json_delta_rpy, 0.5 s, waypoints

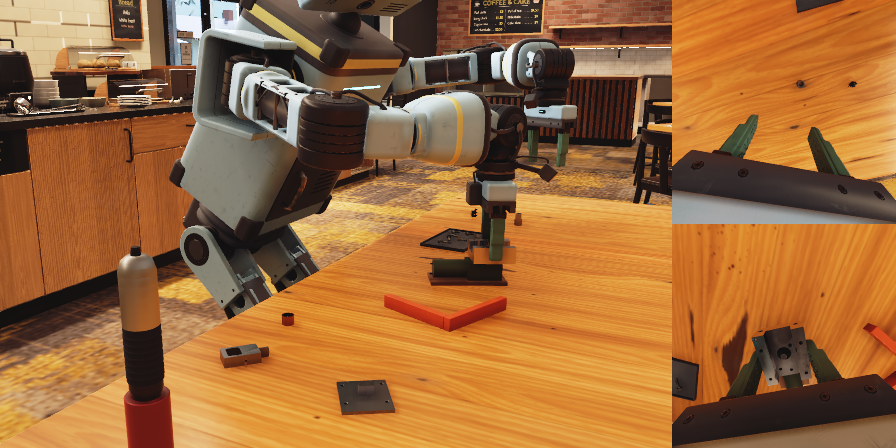R 509 -175 59, 0 0 -100, 47 -88 0, 58. L 502 275 153, 0 0 -100, -87 50 0, 70. Base. Camera 801 -1261 369, -47 85 -24, 88 48 -1

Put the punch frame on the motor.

{"right": {"position": {"x": -1.8, "y": -1.0, "z": -2.0}, "rotation": {"roll": 0.0, "pitch": -0.1, "yaw": -0.9}, "grip": 0.43}, "left": {"position": {"x": 0.4, "y": 1.0, "z": 0.6}}}
